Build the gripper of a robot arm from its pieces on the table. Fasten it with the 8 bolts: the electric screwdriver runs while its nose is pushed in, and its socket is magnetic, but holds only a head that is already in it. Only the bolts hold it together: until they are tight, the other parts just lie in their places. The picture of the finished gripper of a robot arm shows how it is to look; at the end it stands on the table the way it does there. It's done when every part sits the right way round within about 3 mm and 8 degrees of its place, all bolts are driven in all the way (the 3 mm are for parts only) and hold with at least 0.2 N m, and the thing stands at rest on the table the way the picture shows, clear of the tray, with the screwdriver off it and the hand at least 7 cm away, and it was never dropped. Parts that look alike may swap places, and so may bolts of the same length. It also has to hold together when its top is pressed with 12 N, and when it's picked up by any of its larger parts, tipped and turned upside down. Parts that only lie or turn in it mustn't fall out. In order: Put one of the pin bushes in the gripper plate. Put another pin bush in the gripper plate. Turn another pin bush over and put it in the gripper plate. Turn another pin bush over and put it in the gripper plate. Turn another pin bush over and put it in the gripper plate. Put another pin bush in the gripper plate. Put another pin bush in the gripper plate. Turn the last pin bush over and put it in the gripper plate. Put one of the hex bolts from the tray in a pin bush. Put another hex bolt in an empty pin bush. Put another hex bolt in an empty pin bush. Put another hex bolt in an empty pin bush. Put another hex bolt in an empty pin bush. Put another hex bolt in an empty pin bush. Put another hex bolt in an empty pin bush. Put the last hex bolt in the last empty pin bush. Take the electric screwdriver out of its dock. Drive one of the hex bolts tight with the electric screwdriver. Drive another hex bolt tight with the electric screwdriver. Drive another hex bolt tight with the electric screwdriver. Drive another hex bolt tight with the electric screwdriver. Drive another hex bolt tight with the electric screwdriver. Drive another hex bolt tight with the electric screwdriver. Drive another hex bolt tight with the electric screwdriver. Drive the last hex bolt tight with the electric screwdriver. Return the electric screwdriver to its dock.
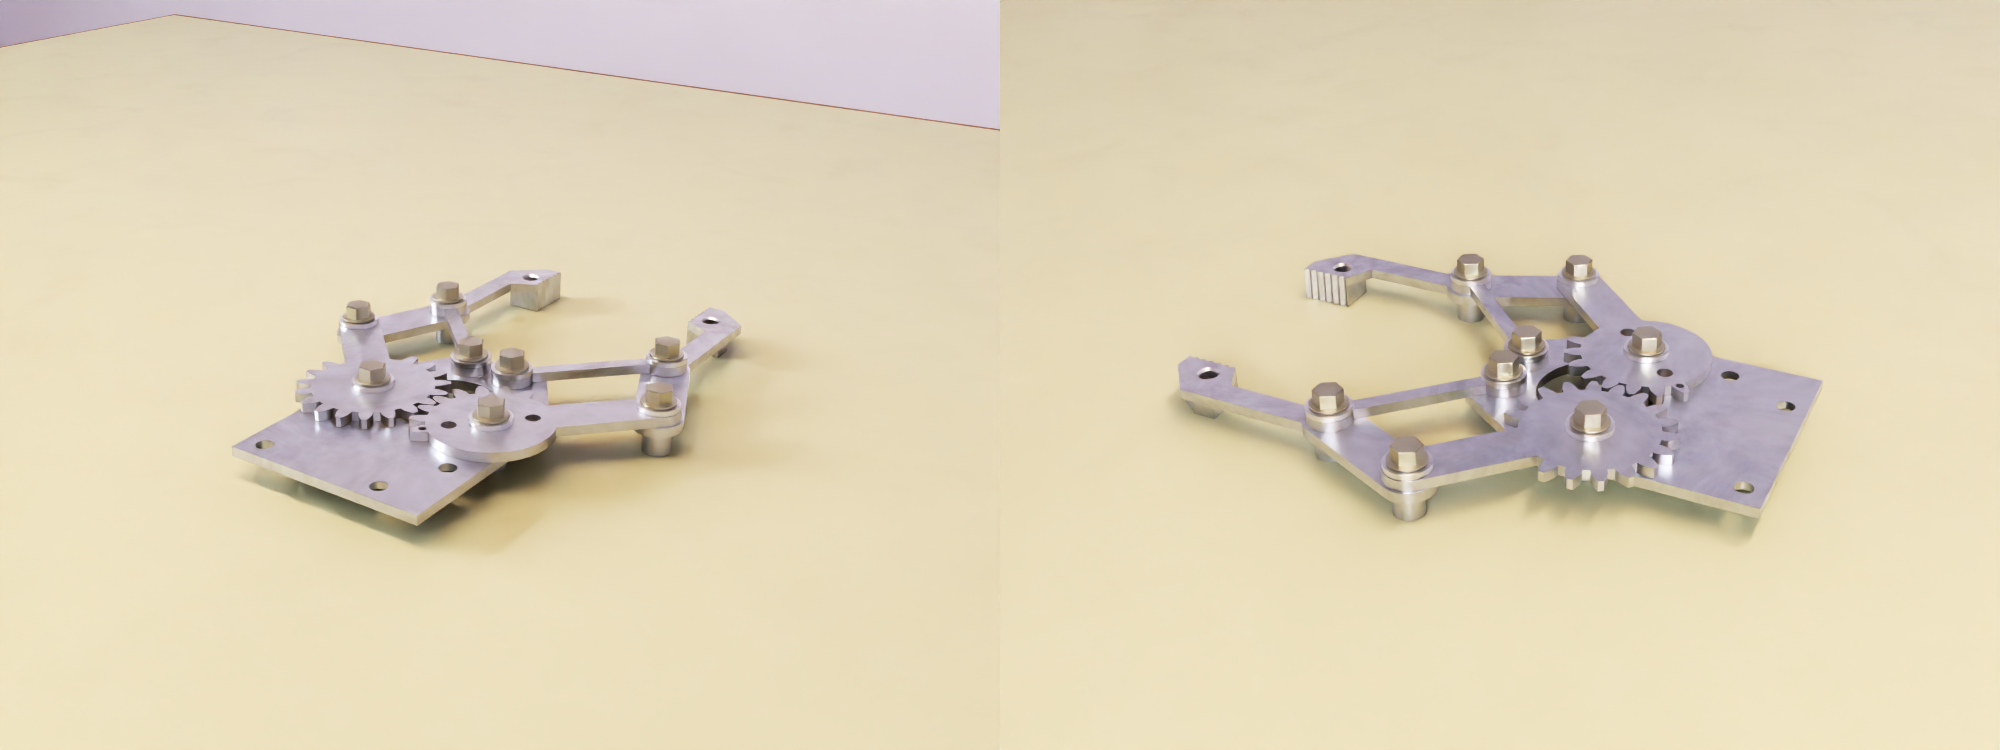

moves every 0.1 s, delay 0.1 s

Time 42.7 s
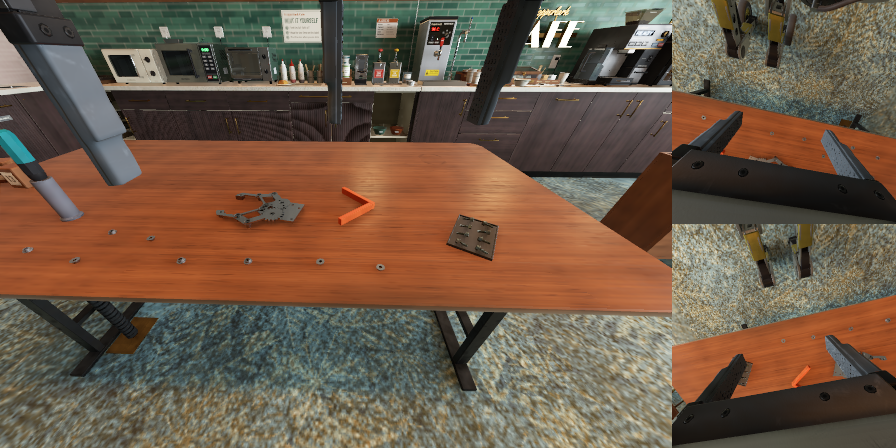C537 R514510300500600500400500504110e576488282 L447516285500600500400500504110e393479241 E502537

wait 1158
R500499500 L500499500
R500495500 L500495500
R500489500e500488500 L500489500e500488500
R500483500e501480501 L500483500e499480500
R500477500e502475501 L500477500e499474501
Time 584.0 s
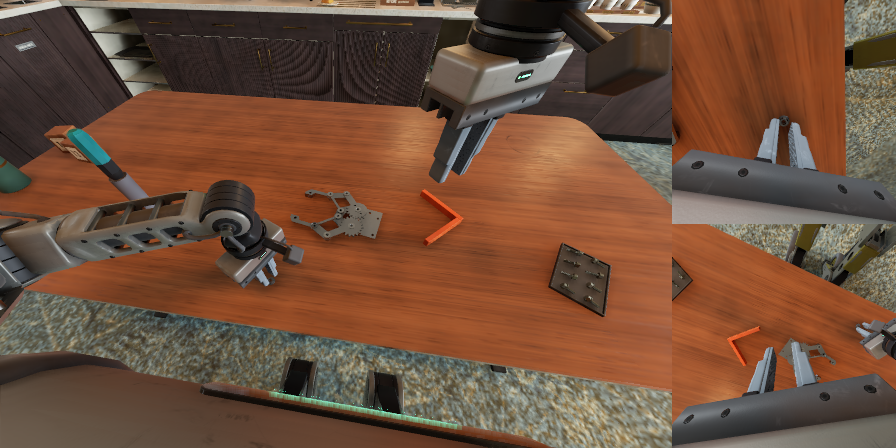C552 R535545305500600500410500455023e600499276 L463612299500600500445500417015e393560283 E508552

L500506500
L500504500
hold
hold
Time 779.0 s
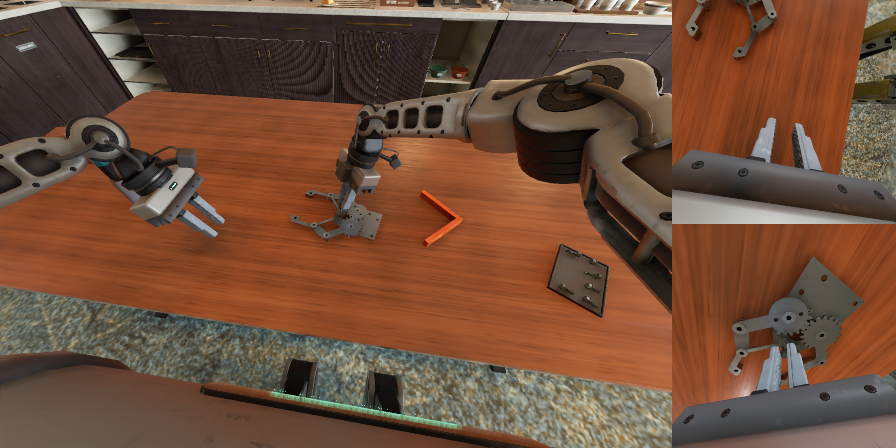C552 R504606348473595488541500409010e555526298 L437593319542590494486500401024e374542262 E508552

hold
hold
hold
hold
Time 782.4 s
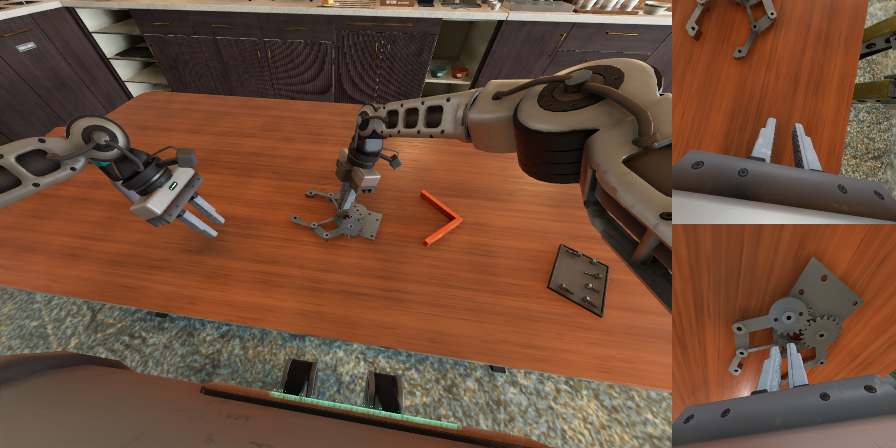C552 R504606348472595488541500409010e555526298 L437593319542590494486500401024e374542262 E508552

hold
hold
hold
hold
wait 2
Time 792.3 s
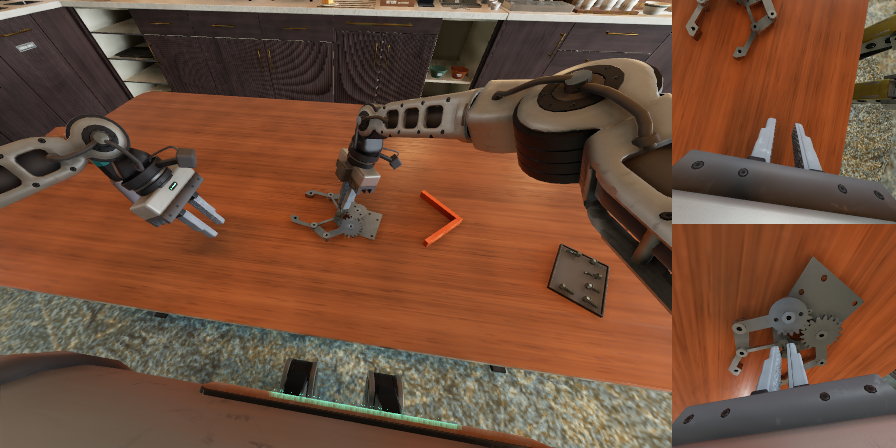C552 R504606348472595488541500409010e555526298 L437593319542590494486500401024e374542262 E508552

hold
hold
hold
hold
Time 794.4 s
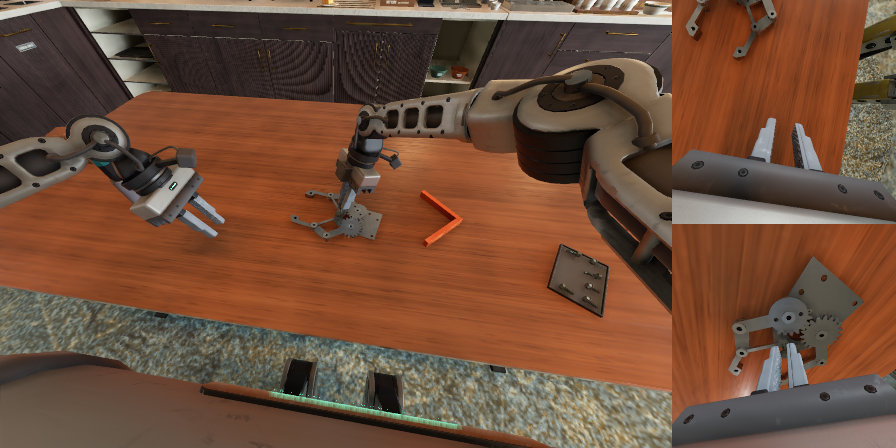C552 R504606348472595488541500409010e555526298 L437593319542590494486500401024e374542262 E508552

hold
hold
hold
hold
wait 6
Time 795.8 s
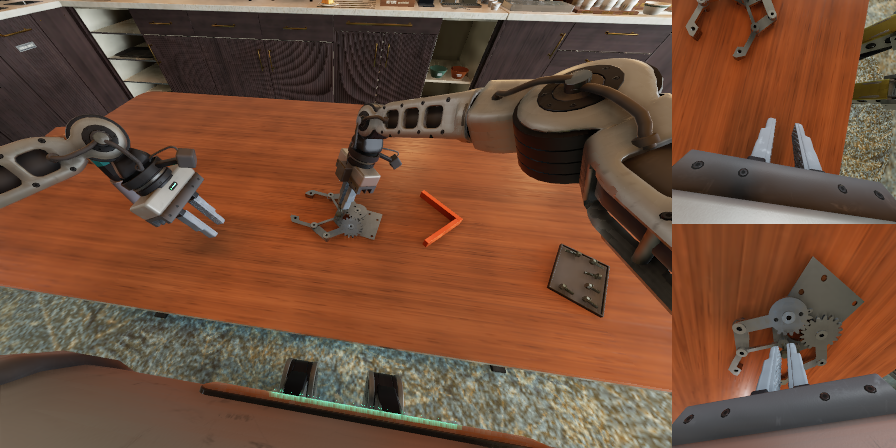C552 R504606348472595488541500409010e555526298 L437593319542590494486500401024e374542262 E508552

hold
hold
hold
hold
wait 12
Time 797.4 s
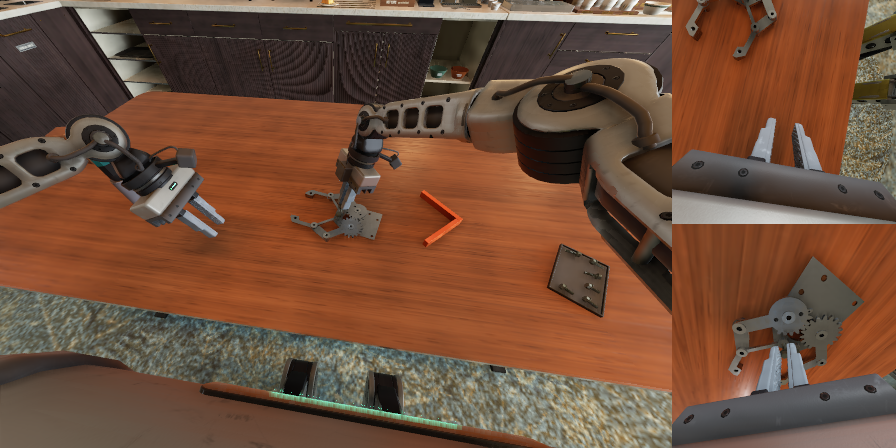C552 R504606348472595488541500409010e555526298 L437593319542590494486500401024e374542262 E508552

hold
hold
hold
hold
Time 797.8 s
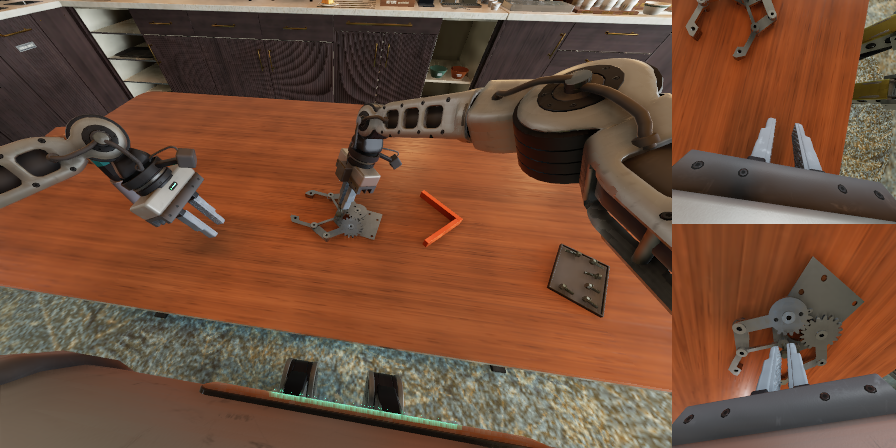C552 R504606348472595488541500409010e555526298 L437593319542590494486500401024e374542262 E508552

hold
hold
hold
hold
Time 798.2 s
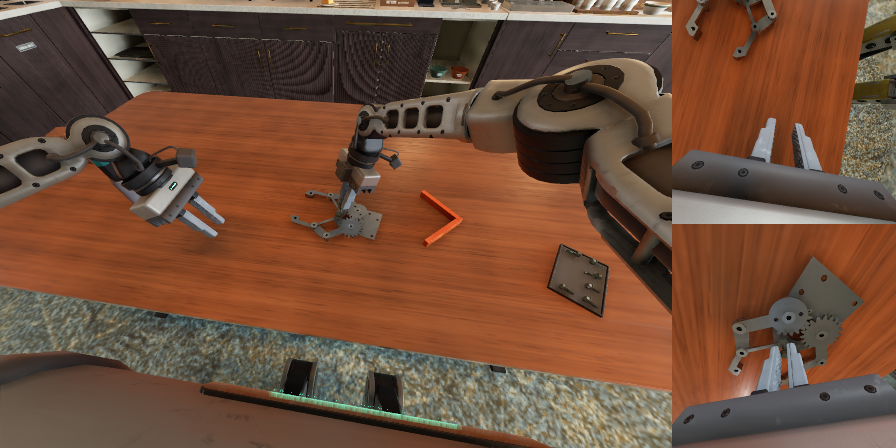C552 R504606348472595488541500409010e555526298 L437593319542590494486500401024e374542262 E508552

hold
hold
hold
hold
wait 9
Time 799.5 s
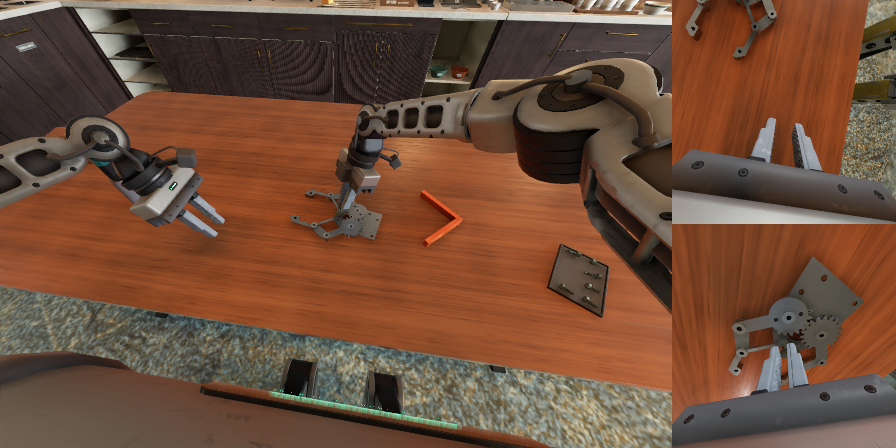C552 R504606348472595488541500409010e555526298 L437593319542590494486500401024e374542262 E508552

hold
hold
hold
hold
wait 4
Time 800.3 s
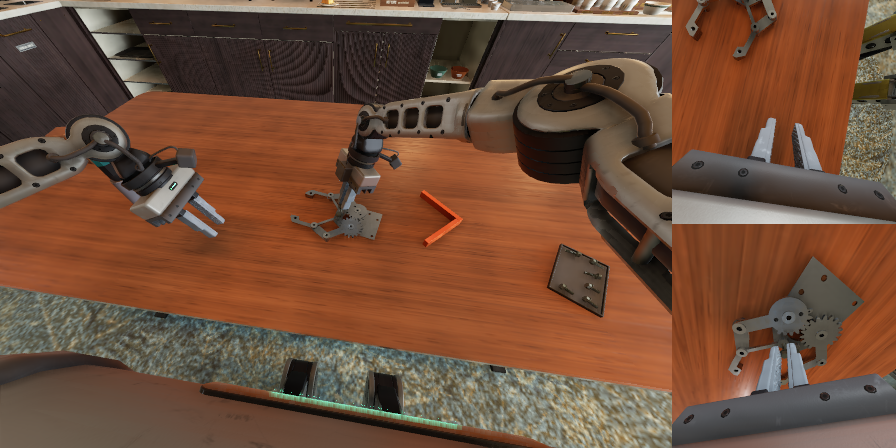C552 R504606348472595488541500409010e555526298 L437593319542590494486500401024e374542262 E508552

hold
hold
hold
hold
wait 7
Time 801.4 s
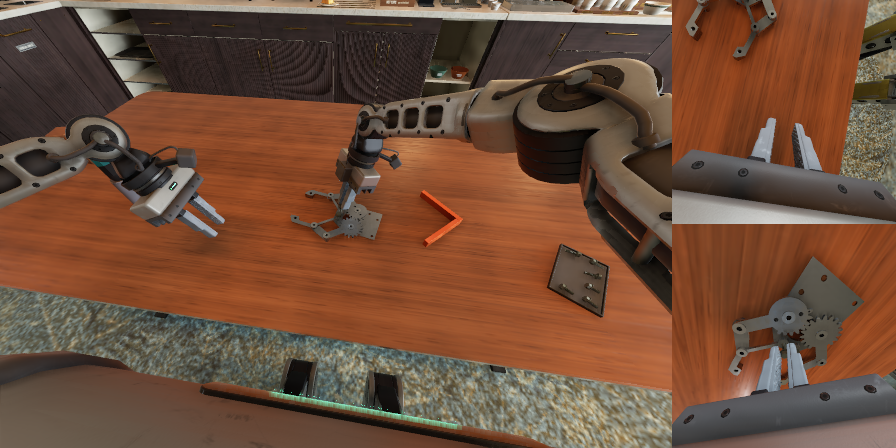C552 R504606348473595488541500409010e555526298 L437593319542590494486500401024e374542262 E508552

hold
hold
hold
hold
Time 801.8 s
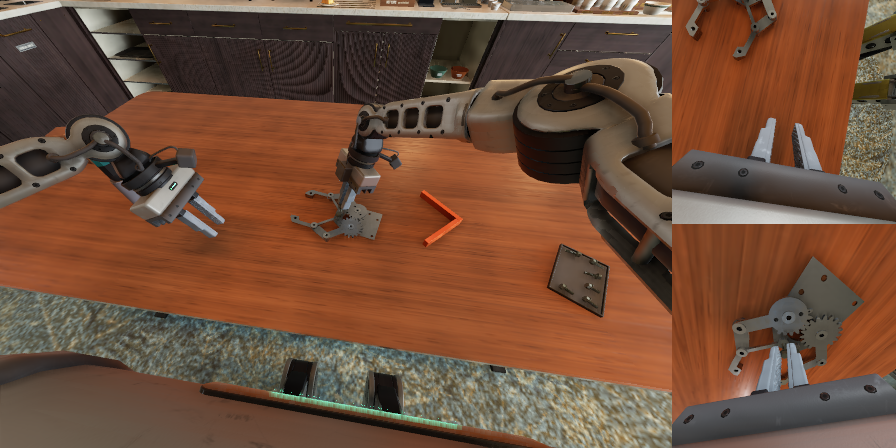C552 R504606348473595488541500409010e555526298 L437593319542590494486500401024e374542262 E508552

hold
hold
hold
hold
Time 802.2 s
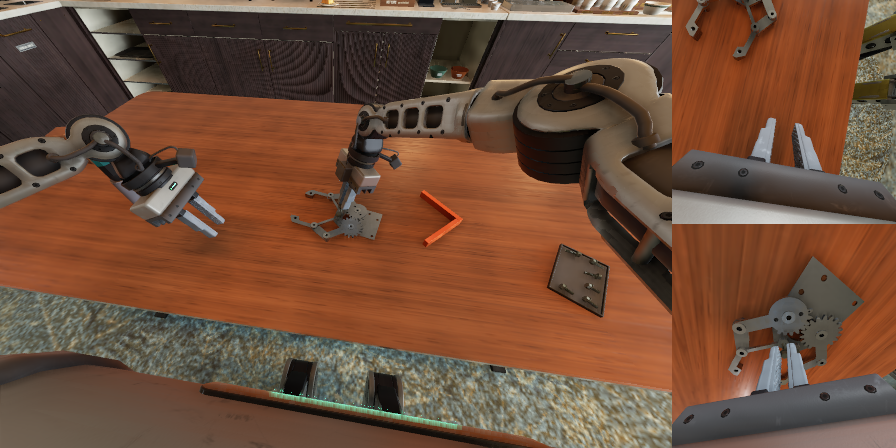C552 R504606348472595488541500409010e555526298 L437593319542590494486500401024e374542262 E508552

hold
hold
hold
hold
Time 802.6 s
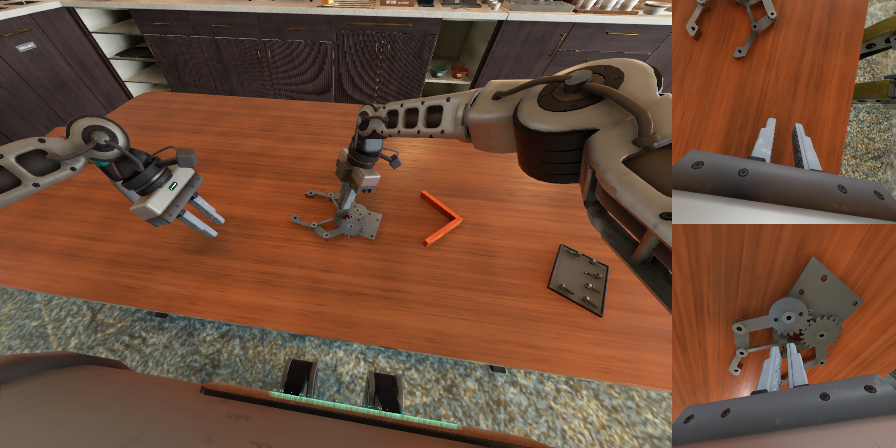C552 R504606348472595488541500409010e555526298 L437593319542590494486500401024e374542262 E508552

hold
hold
hold
hold
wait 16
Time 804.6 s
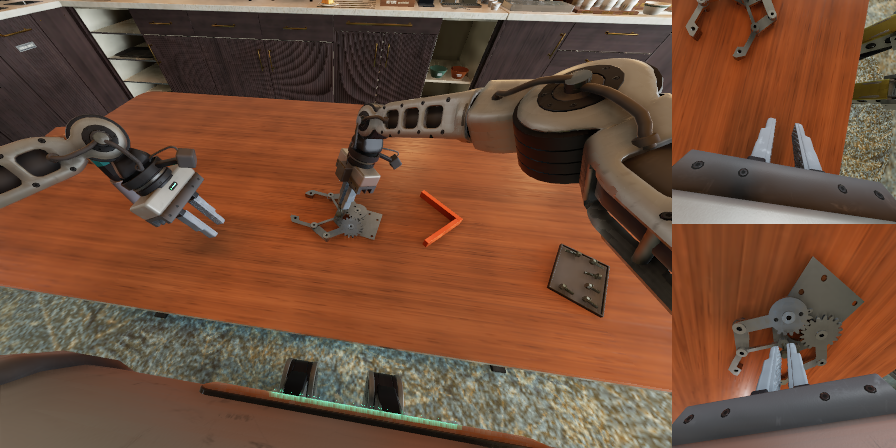C552 R504606348472595488541500409010e555526298 L437593319542590494486500401024e374542262 E508552

hold
hold
hold
hold
hold
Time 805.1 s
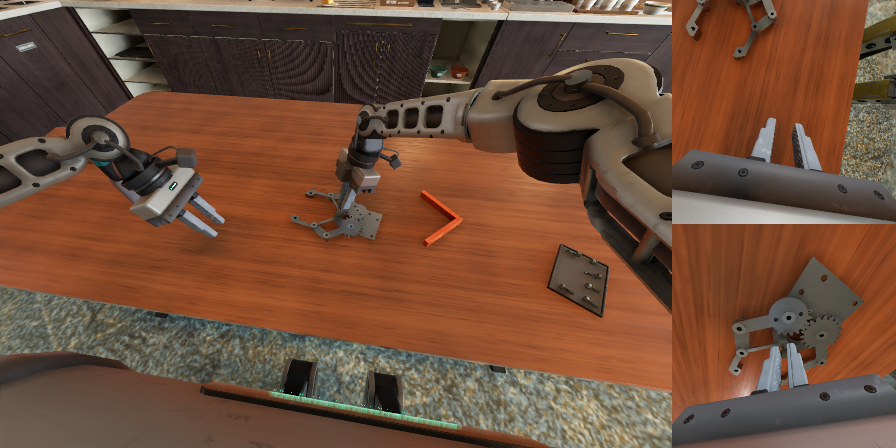C552 R504606348472595488541500409010e555526298 L437593319542590494486500401024e374542262 E508552

hold
hold
hold
hold
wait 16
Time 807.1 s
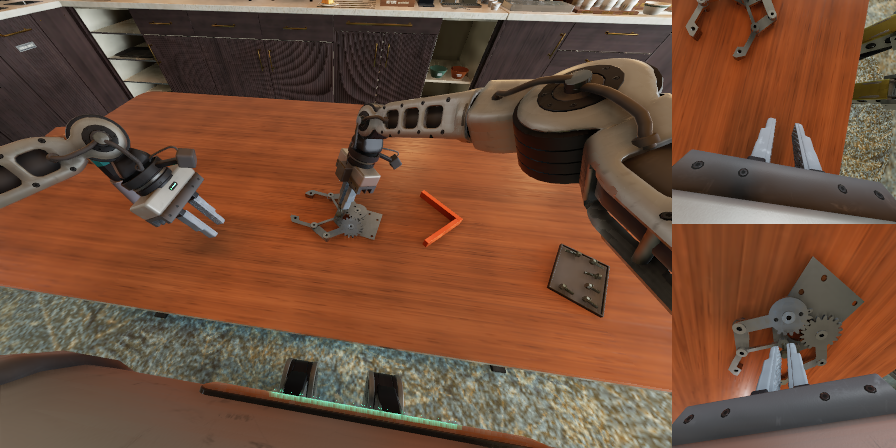C552 R504606348472595488541500409010e555526298 L437593319542590494486500401024e374542262 E508552

hold
hold
hold
hold
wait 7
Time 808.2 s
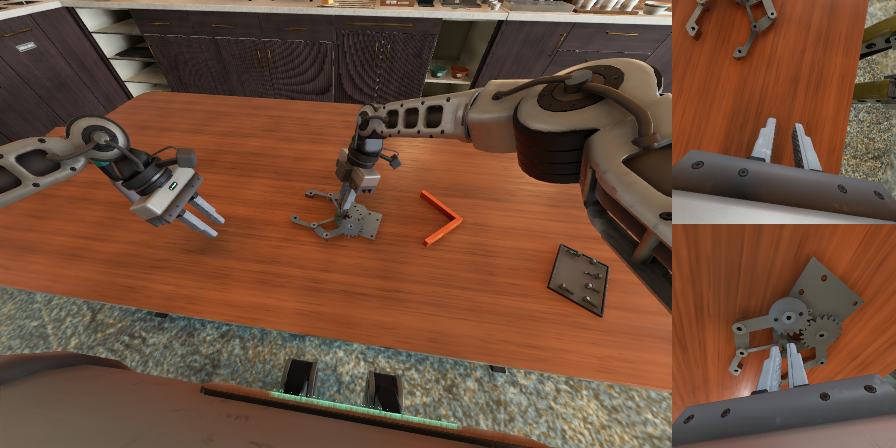C552 R504606348472595488541500409010e555526298 L437593319542590494486500401024e374542262 E508552

hold
hold
hold
hold
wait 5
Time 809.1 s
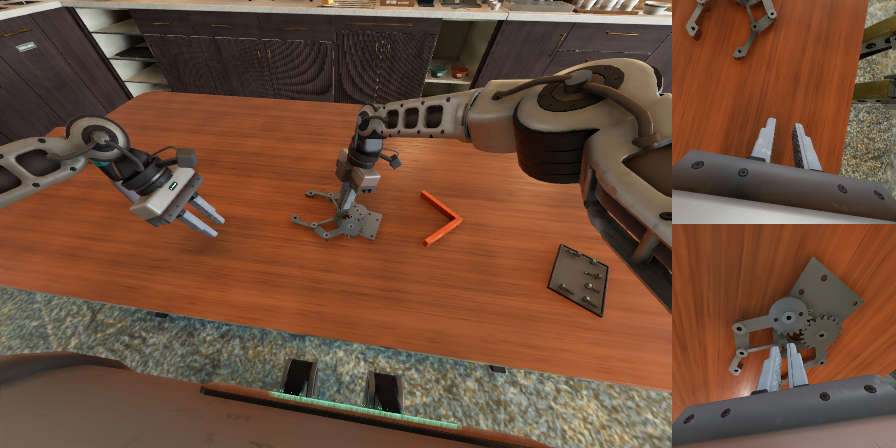C552 R504606348472595488541500409010e555526298 L437593319542590494486500401024e374542262 E508552

hold
hold
hold
hold
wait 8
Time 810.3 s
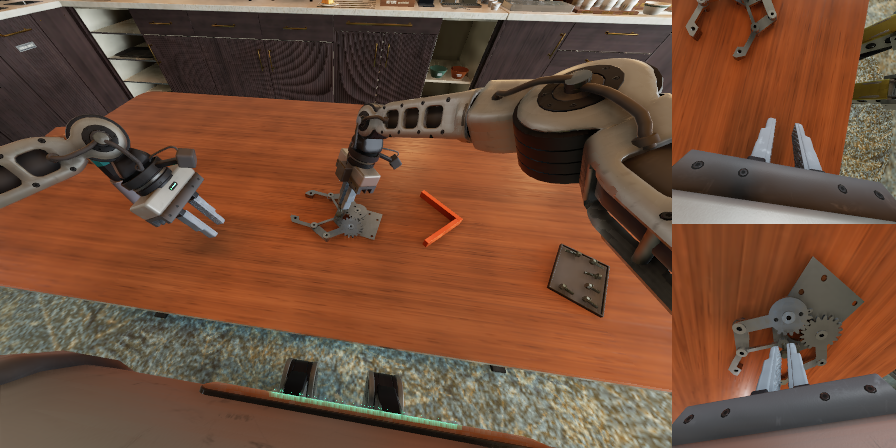C552 R504606348472595488541500409010e555526298 L437593319542590494486500401024e374542262 E508552

hold
hold
hold
hold
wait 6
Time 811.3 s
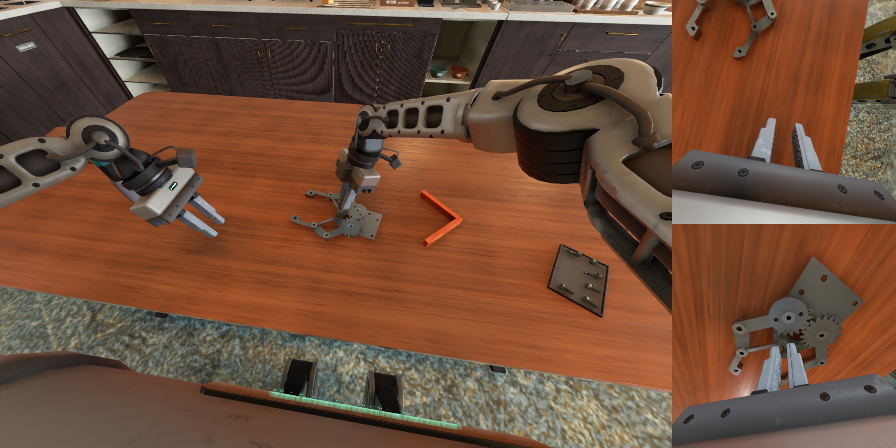C552 R504606348472595488541500409010e555526298 L437593319542590494486500401024e374542262 E508552

hold
hold
hold
hold
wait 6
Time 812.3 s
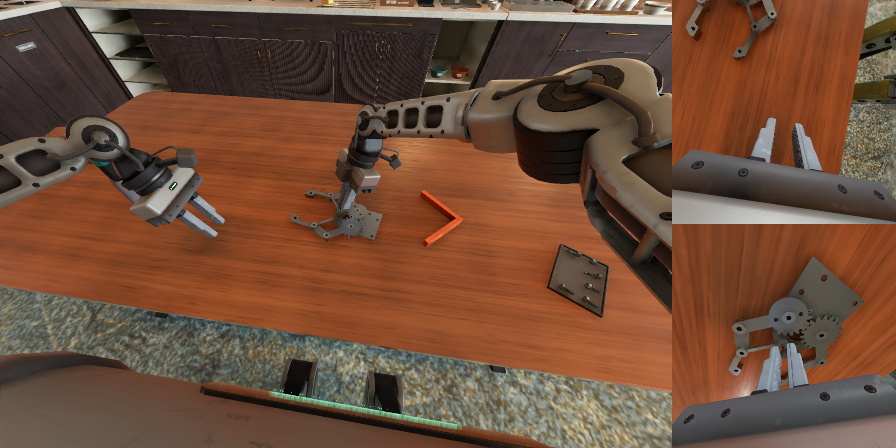C552 R504606348472595488541500409010e555526298 L437593319542590494486500401024e374542262 E508552

hold
hold
hold
hold
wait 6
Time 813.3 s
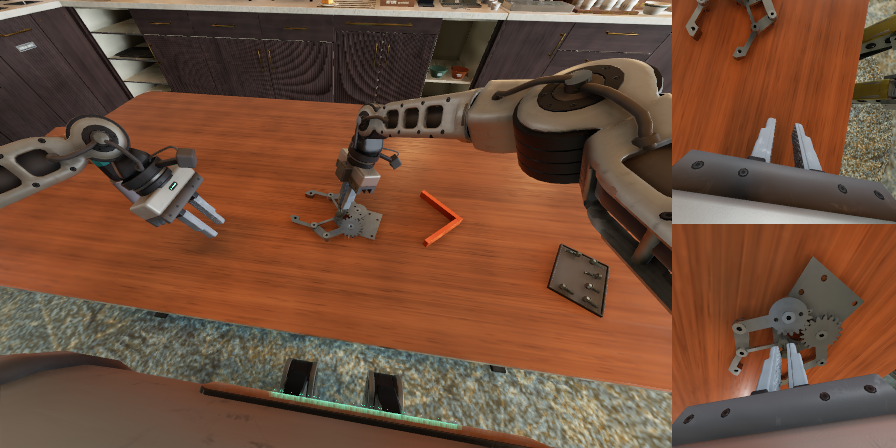C552 R504606348472595488541500409010e555526298 L437593319542590494486500401024e374542262 E508552

hold
hold
hold
hold
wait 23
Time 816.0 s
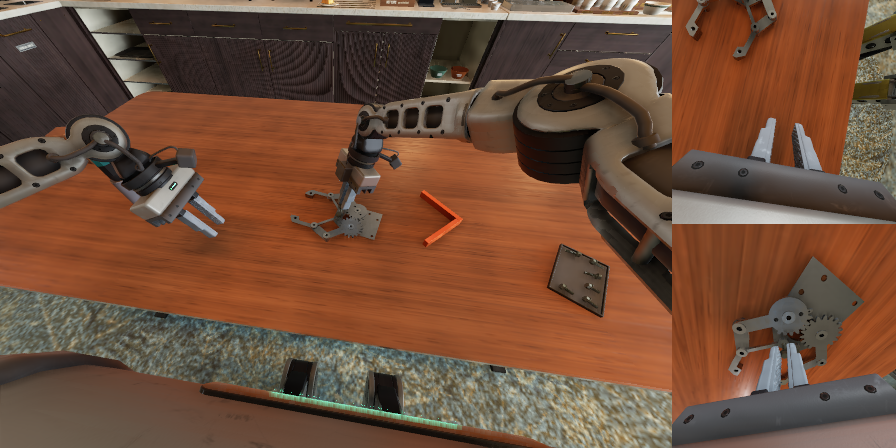C552 R504606348473595488541500409010e555526298 L437593319542590494486500401024e374542262 E508552

hold
hold
hold
hold
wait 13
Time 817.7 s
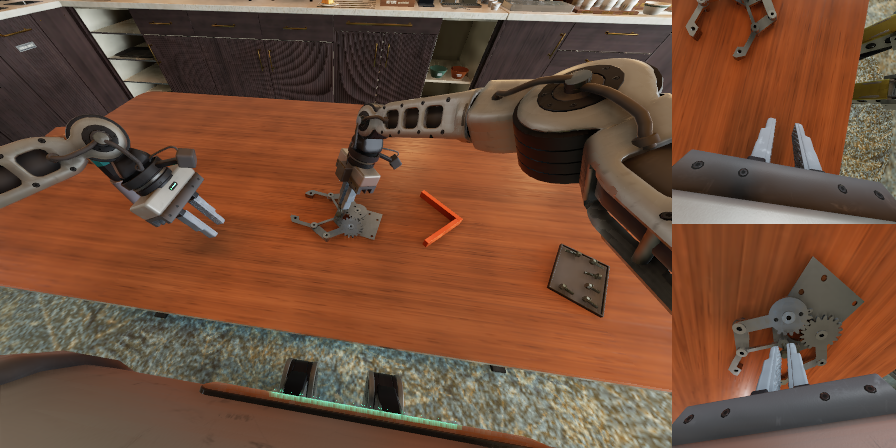C552 R504606348472595488541500409010e555526298 L437593319542590494486500401024e374542262 E508552

hold
hold
hold
hold
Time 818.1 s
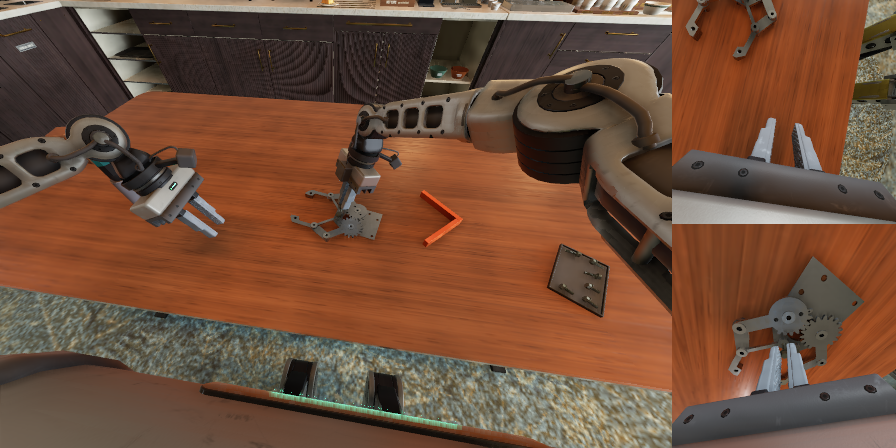C552 R504606348473595488541500409010e555526298 L437593319542590494486500401024e374542262 E508552

hold
hold
hold
hold
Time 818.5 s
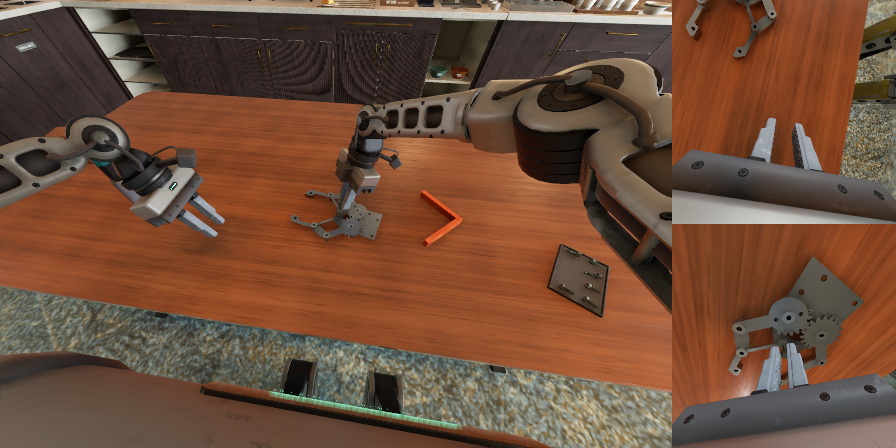C552 R504606348473595488541500409010e555526298 L437593319542590494486500401024e374542262 E508552

hold
hold
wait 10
R500502500
R501505500
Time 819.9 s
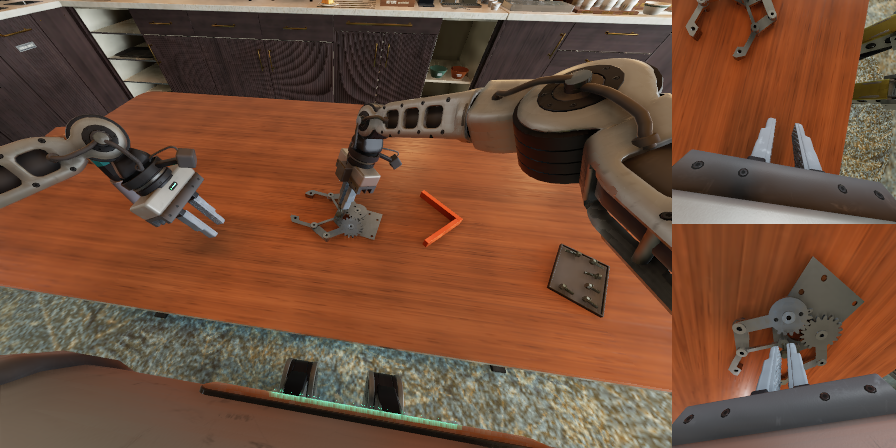C552 R504606348472595488541500409010e555526298 L437593319542590494486500401024e374542262 E508552

R501506500
R501506500
hold
R501502500500500500515
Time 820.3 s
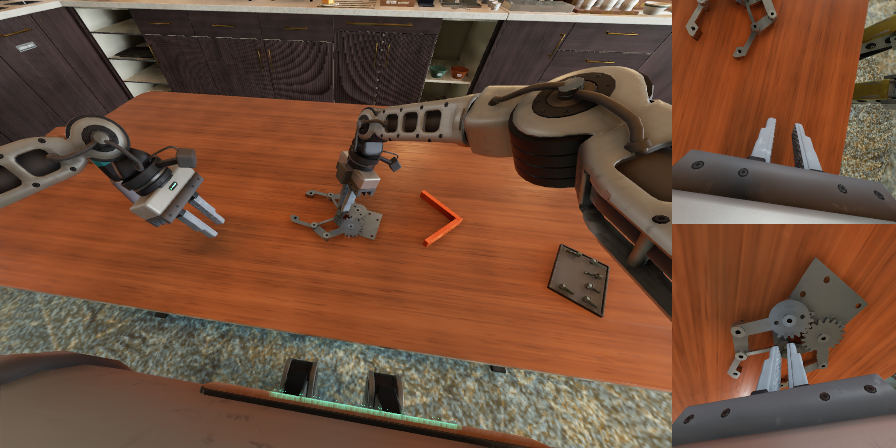C552 R504608348472595488540500409010e555528298 L437593319542590494486500401024e374542262 E508552

R501500500500500500507
hold
R499493500
R499484500500500500503
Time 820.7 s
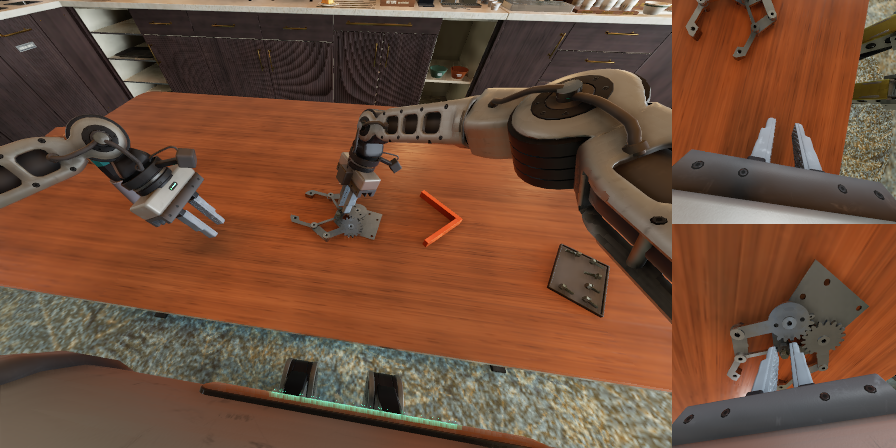C552 R504608348472595488540500409017e555527298 L437593319542590494486500401024e374542262 E508552

R507477498500501498500
R519475496500504494500e517476498
R533482493499507490500
R545493489499509487500e527481495
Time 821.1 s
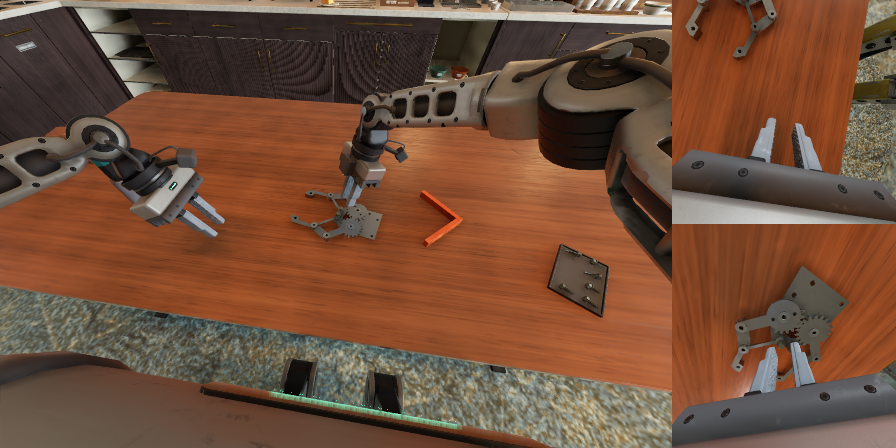C552 R509599347477597489537498407020e562517297 L437593319542590494486500401024e374542262 E508552

R552499487499510485500e530486493
R554500488500510485500e529490492
R555501488499510485500e528495492
R554500487499510485500e529500491
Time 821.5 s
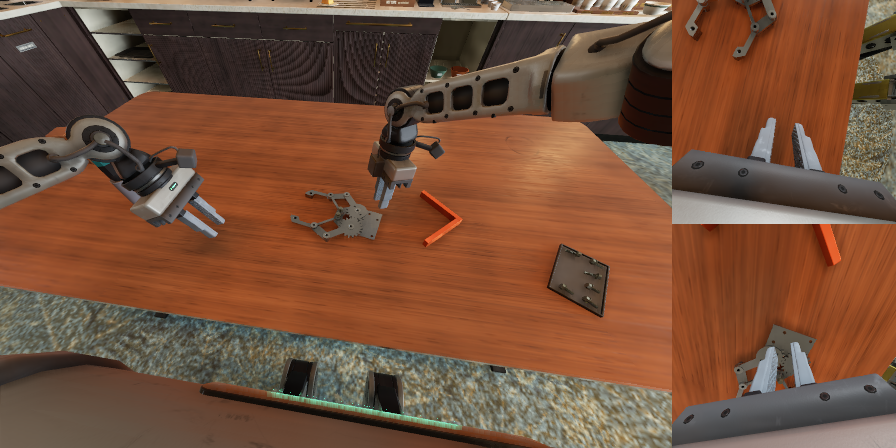C552 R535598340500599490519490402020e575512294 L437593319542590494486500401024e374541262 E508552

R554501487499510484500e527502491
R553502487499510484500e524503491
R553502486499510485500
R553502486499510485500e521503490
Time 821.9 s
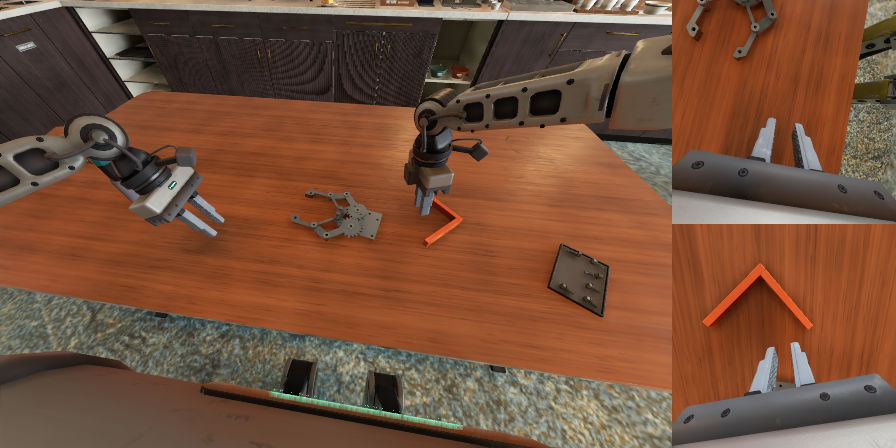C552 R556598335519597488503487401020e586513290 L437593319542590494486500401024e374541262 E508552

R553499486500510484500e524508489
R553499485500510484500
R553499485499510485500e520507489
R554498486499510485500
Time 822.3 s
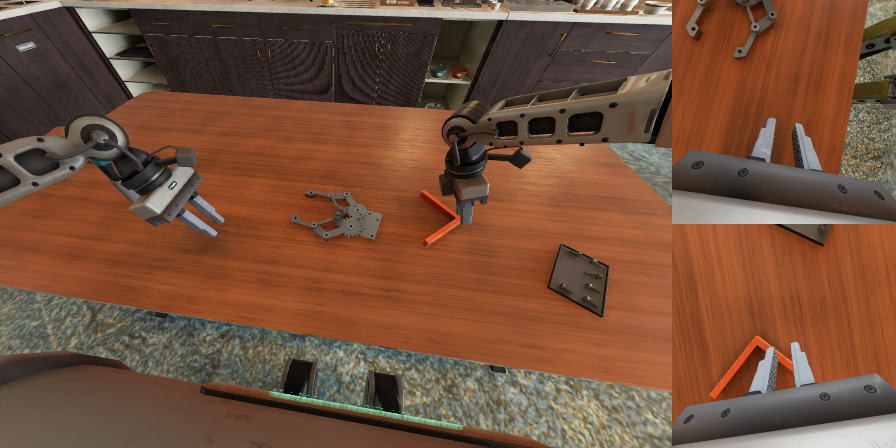C552 R582598328540590482483488402020e596516285 L437593319542590494486500401024e374542262 E508552

R554499486499510484500e518511488
R553499486500510484500
R552499485500510485500
R552496484500510485500e512506490
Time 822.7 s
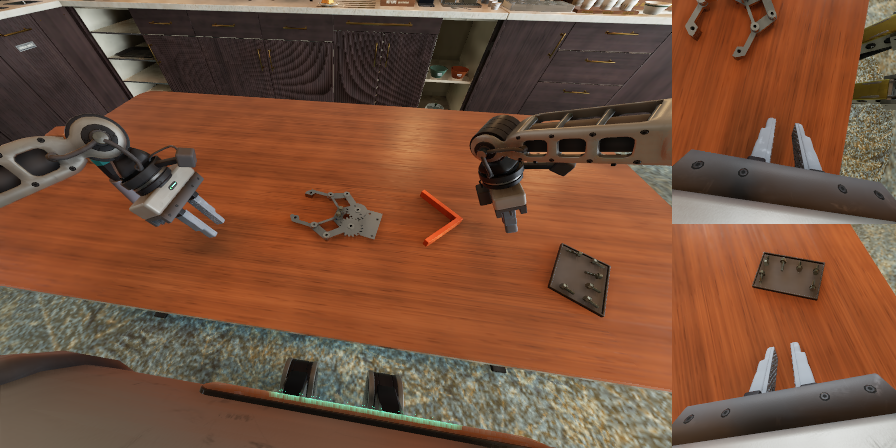C552 R605597321556578474466493406020e602518280 L437593319542590494486500401024e374541262 E508552

R552497485499511484500e513513490 Le500498500
R552499486499511484500
R552500486500510485500
R551500486499509485500e507515494
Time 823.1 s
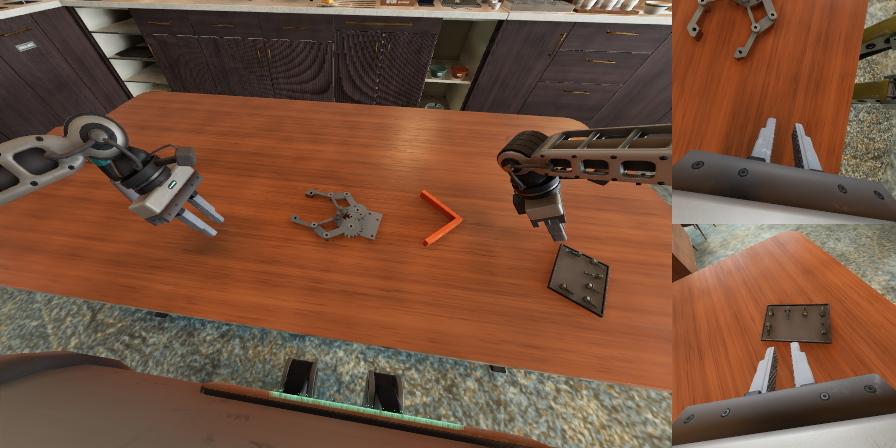C552 R628598315568564463450502413020e607524276 L437593319542590494486500401024e374542262 E508552

R546501488499509486500
R539508490500508488500
R526513495500505491500e498521501
R512517498 Le500498500
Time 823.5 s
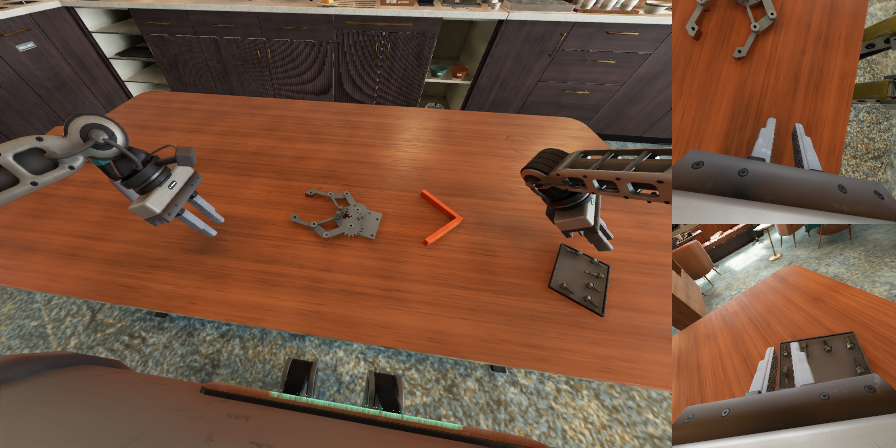C552 R644598310573552455442511419020e607531276 L437592319542590494486500401024e374542262 E508552

R503516500500500499500e496514502
R499512500
R499511499
R499505501
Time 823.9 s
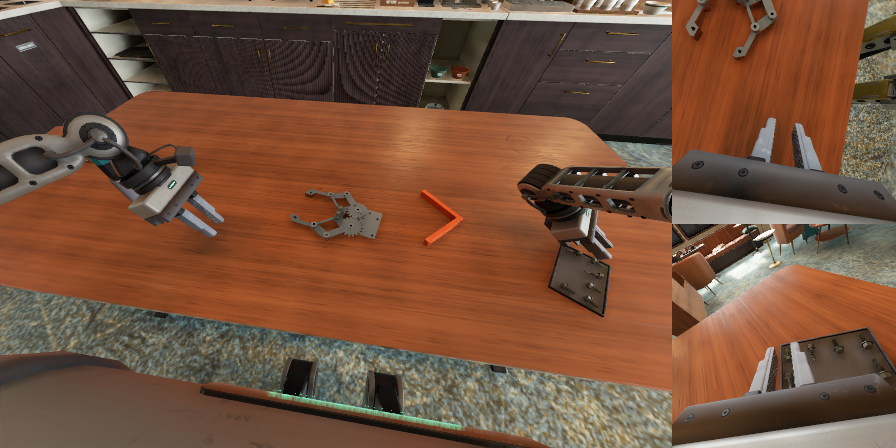C552 R646605310573550454442512420020e606536276 L437592319542590494486500401024e374541262 E508552

hold
R499501500
hold
hold
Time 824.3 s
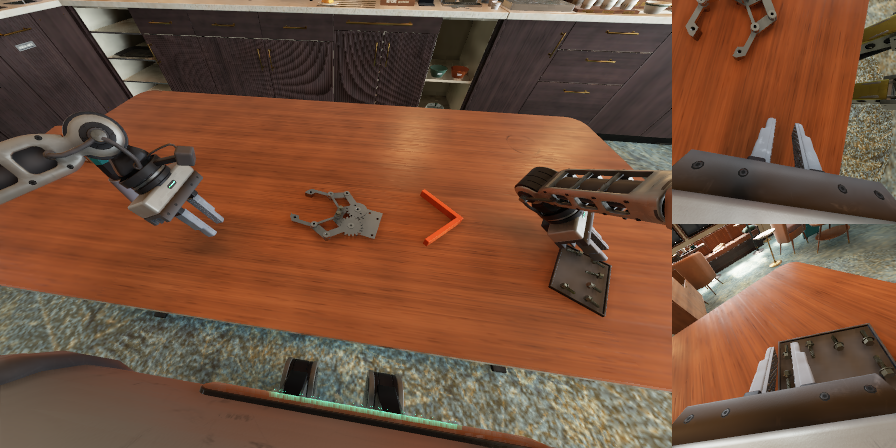C552 R645606310573550454442512420020e606536277 L437592319542590494486500401024e374541262 E508552

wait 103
R502501500
R506505498500501500500
R507508497500502500500
R505509498
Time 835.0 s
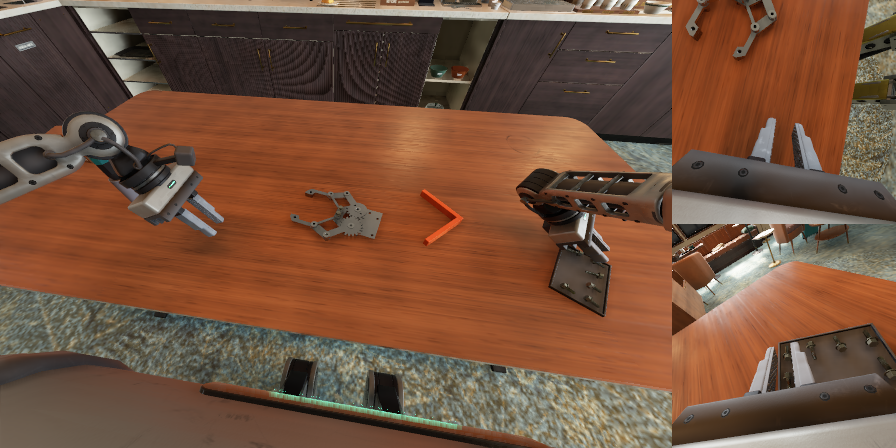C552 R648608309573550453440512421020e605538277 L437592319542590494486500401024e374541262 E508552

R502507499
R500506500
R500505500
R500504500
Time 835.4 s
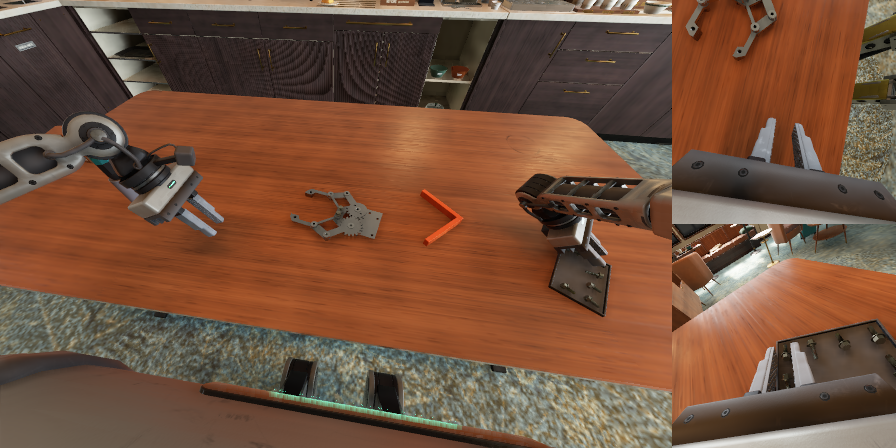C552 R648610309573550453440512421020e604540277 L437592319542590494486500401024e374541262 E508552

hold
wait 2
R500501500
R500501500500500500480
hold
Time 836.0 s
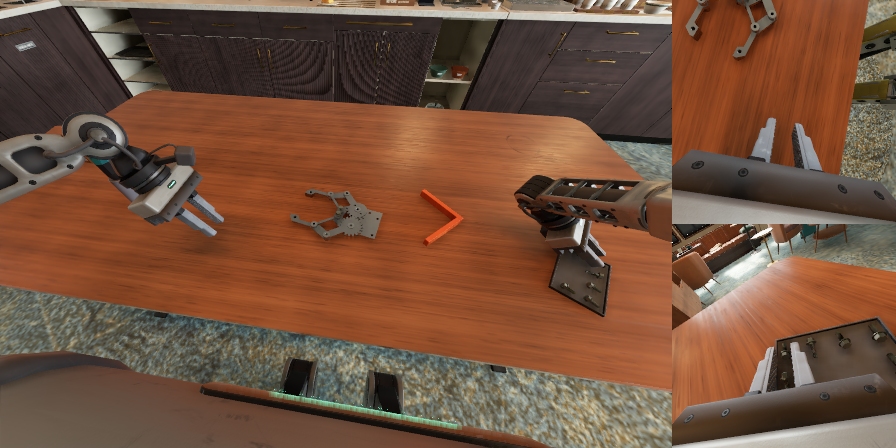C552 R648611309573550453440512421011e604540277 L437592319542590494486500401024e374541262 E508552

hold
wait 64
R500499500
R500492500
R500482500
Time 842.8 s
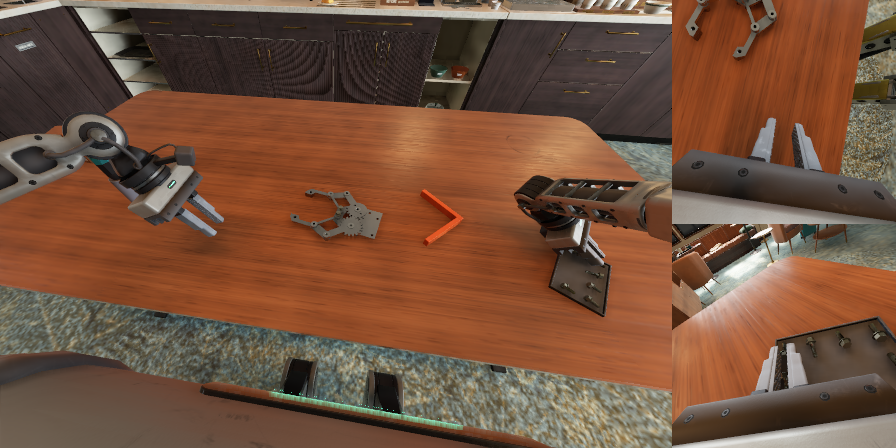C552 R648611309573550453440512421010e605539277 L437592319542590494486500401024e374541262 E508552

R492472504500498503500
R483466509500496506500
R470473517500494510500
R459487522500491514500
